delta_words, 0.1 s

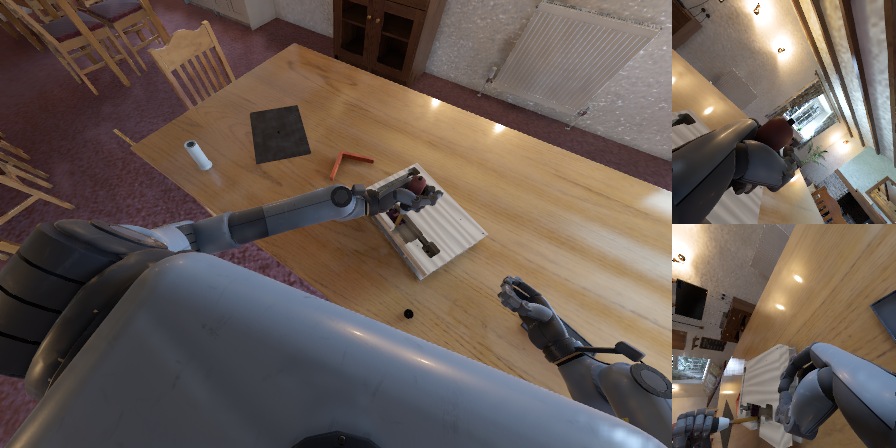R 378 525 124, -75 -1 67, 55 57 62, 0, tips 18 39 107, 24 50 109, 6 43 72, -13 41 64. L 231 435 276, 84 -4 -54, -54 4 -84, 0, tips 38 -59 105, 24 -37 71, 6 -36 70, -12 -32 65. Base. Head 21 62. Camera 648, 0 88 47, 100 0 0

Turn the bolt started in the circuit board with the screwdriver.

R away 1t500500500i500500500m500500499r500500500 L right 4 up 1 away 6 ccw 7t498495497i500493486m501490488r500489486
